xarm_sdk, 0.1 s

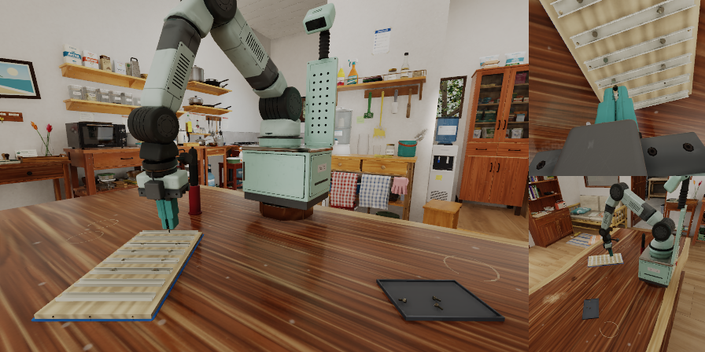R 424 -73 73, -16 -8 -98, 45 -89 0, 5. Camera 739 405 270, -82 -55 -16, -56 83 1
arm.set_servo_cartesian([423.7, -73.3, 73.3, -179.9, 10.3, 27.0])
arm.set_gripper_position(49)

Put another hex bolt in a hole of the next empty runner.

arm.set_servo_cartesian([420.8, -124.0, 61.5, -180.0, 4.2, 31.0])
arm.set_gripper_position(46)
